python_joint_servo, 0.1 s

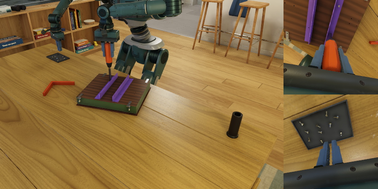R joints 53 89 -80 112 -102 65 31, 324 -438 56, 0 0 -100, -10 -100 0, 7. L joints 103 47 -104 113 -83 82 -87, 416 179 208, 0 0 -100, 47 -89 0, 30. Torso joints 391. Base. Camera 1159 1033 661, -65 -55 -52, -65 76 0
right.servo_j([0.918, 1.554, -1.396, 1.961, -1.774, 1.134, 0.550])
right.gripper.move(0.007)
left.servo_j([1.801, 0.814, -1.818, 1.974, -1.456, 1.436, -1.526])
left.gripper.move(0.030)
torso.move(0.391)
base.move(0.000, 0.000, 0.000)

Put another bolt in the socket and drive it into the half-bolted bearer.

right.servo_j([0.918, 1.553, -1.395, 1.960, -1.774, 1.136, 0.550])
right.gripper.move(0.009)
left.servo_j([1.795, 0.816, -1.822, 1.974, -1.463, 1.428, -1.527])
left.gripper.move(0.001)
